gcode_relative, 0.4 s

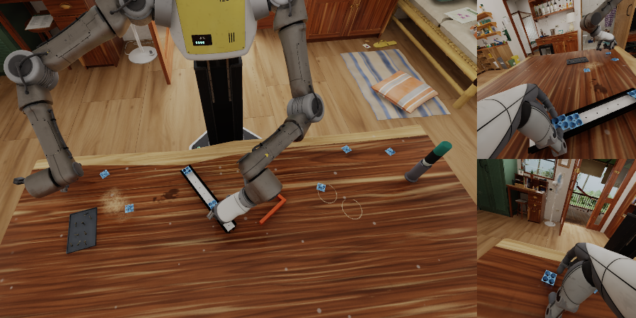R 431 -623 36, -7 -35 -94, -98 20 -1, 24, tips 15 22 122, 17 79 124, 7 47 80, -11 43 71. L 632 -42 62, -32 -21 -92, -53 85 -1, 11, tips 17 -32 122, 18 -70 123, 7 -47 72, -11 -46 63. Base. Camera 975 4 869, -56 4 -83, 10 99 -2

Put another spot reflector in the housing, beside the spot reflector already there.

T1 G91 G1 X0.0 Y0.0 Z0.0 A0.0 B0.0 C0.0 S24.5
T2 G91 G1 X0.2 Y-3.8 Z-1.1 A-0.1 B-0.2 C-1.0 S0.0
